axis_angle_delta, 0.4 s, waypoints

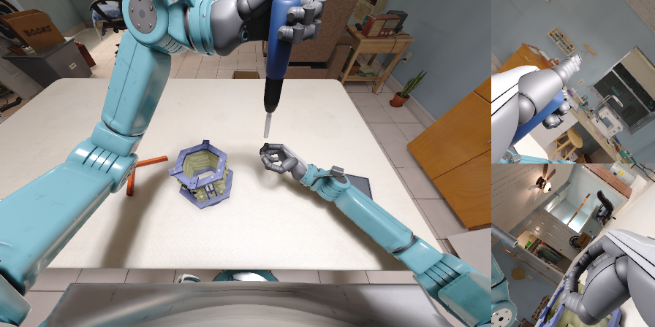R 437 -38 161, -24 95 19, 97 24 2, 0, tips 18 41 106, 19 53 107, 7 45 63. L 387 -79 461, -77 -63 1, -63 77 1, 0, tips 66 -95 80, 22 -46 80, 5 -40 76. Base. Head 0 55. Camera 168 0 524, 57 0 -82, 0 -100 0

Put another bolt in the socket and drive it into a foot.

right position: 0.0 0.0 0.0; rotation: 0.17 -0.19 0.97 0.1; thumb: 0.0 0.3 -0.2; index: 0.1 -0.2 -0.1; middle: 0.0 0.0 0.0
left position: -0.2 0.4 -2.3; rotation: 0.10 -0.03 -0.99 3.6; thumb: -0.2 -0.1 0.0; index: 0.0 0.0 -0.4; middle: 0.0 -0.1 -0.5
